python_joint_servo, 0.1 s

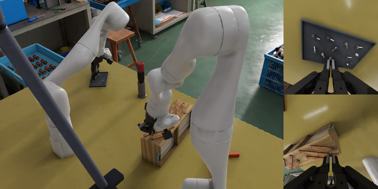R joints 38 11 -23 128 7 23 5, 256 1 175, 15 30 -94, -94 34 -4, 6. L joints -4 64 53 79 -35 64 -93, 489 658 30, -23 14 -96, -50 -86 0, 3. Camera -348 -544 945, 57 56 -60, 68 -73 -4
right.servo_j([0.655, 0.198, -0.399, 2.228, 0.125, 0.393, 0.084])
right.gripper.move(0.006)
left.servo_j([-0.062, 1.109, 0.931, 1.374, -0.613, 1.113, -1.623])
left.gripper.move(0.003)

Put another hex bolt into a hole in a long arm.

right.servo_j([0.671, 0.213, -0.385, 2.241, 0.146, 0.365, 0.064])
right.gripper.move(0.003)
left.servo_j([-0.062, 1.110, 0.931, 1.375, -0.614, 1.111, -1.624])
left.gripper.move(0.004)
